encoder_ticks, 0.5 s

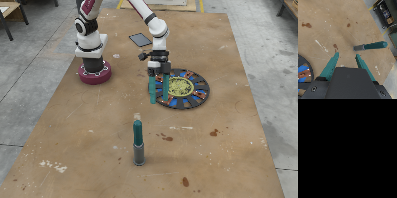R joints 34 29 96 -50 46 21, 362 -358 954, 6 -51 -86, -67 -66 35, 55. Camera 385 -996 1563, -7 72 -69, 100 10 0
2434,2375,3144,1483,2572,2289,55

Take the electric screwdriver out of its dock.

2616,2456,2865,1661,2790,2289,65
